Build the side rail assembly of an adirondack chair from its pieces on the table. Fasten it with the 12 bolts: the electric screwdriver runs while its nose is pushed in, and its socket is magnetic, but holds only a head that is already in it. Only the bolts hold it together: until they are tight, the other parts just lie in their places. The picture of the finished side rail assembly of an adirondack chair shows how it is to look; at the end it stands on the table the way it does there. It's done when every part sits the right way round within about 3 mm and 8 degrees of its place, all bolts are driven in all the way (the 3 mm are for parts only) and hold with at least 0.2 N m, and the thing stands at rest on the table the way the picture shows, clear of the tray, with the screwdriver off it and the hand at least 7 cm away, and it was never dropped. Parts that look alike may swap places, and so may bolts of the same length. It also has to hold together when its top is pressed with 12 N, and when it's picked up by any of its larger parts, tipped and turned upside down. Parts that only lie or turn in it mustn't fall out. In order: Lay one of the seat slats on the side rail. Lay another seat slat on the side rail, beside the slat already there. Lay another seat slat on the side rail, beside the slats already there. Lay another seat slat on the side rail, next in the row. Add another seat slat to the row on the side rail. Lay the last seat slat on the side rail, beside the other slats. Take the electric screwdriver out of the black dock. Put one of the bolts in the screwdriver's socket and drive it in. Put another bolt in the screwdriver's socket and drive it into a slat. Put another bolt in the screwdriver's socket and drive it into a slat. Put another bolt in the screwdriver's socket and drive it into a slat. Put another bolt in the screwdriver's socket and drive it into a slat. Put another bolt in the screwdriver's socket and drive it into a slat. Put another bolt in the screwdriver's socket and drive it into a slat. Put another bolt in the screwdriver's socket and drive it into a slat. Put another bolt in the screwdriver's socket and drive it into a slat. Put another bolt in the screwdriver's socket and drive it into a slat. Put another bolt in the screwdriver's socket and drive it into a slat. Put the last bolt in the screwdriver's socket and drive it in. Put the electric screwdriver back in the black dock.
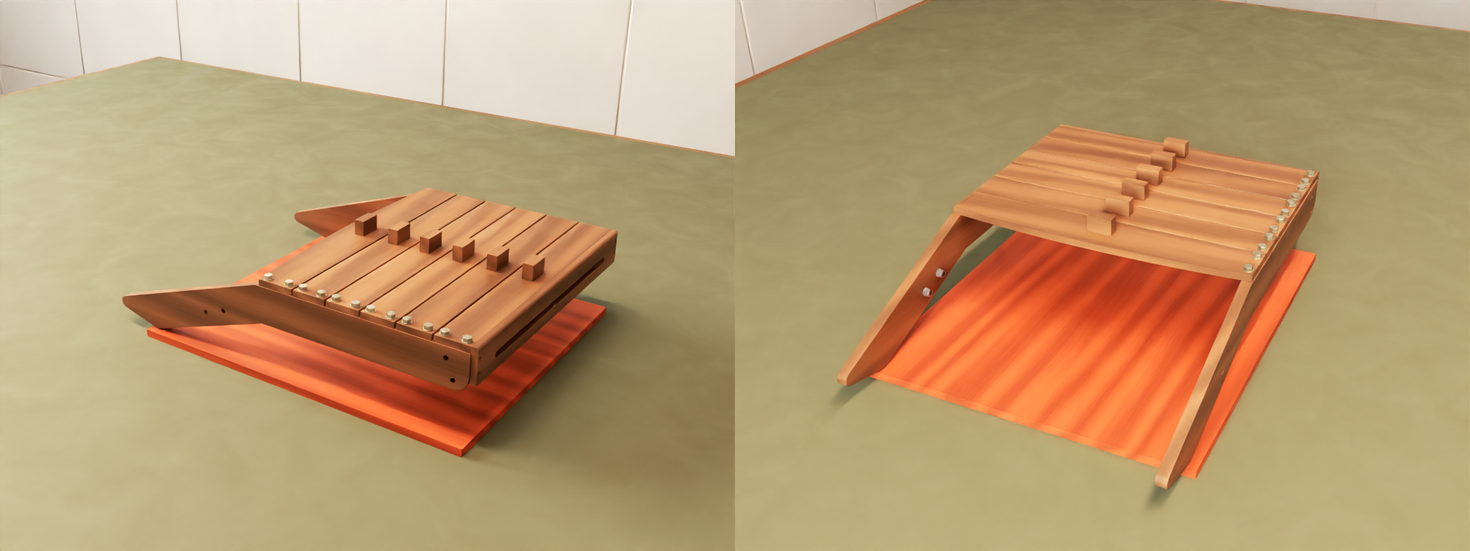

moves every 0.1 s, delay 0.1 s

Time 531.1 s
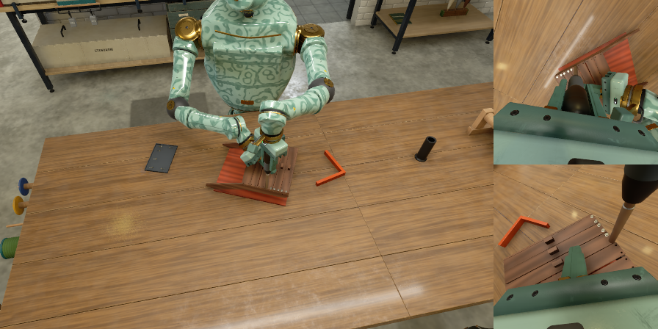C550 R524747444564565458447498415000e430725508 L517717430500600499443501582034e561684482

L500496501
L500493501
L500490501
R498495502 L500486501
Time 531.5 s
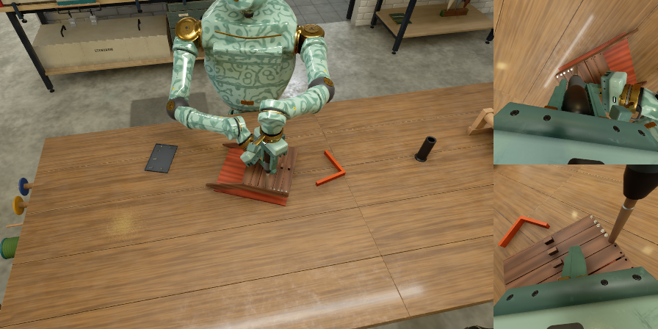C550 R524747443564565458447498415000e430725508 L517716430500600500443500582034e561682482

R495486504e496497500 L501484500
R485479508 L501483500
R474478512500500501500 L500482501
R465484515 L499488501
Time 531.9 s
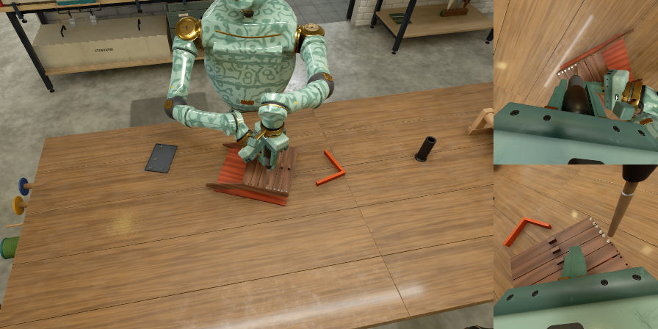C550 R520742445563565458447497415000e426724508 L518710430500600500443500582034e559677482

R458493517500499502500 L499494501
R455499517501499503500
R455500516501499503500
R455501516501498504500
